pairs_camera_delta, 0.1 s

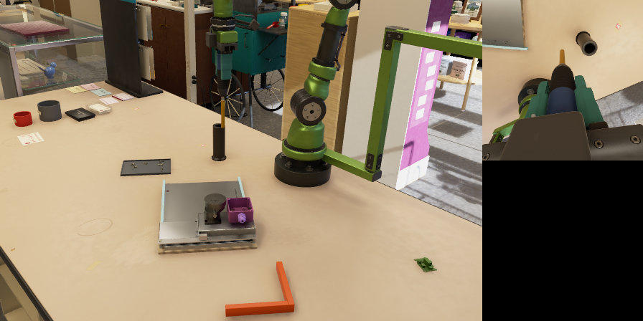R -50 -247 1335, -2 90 43, -38 -40 83, 32. Camera 658, 2 -90 -44

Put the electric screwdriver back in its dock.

position x=-10 y=-15 z=+44 rotation rx=+0.4 ry=+0.5 rz=+0.7 grip=-32
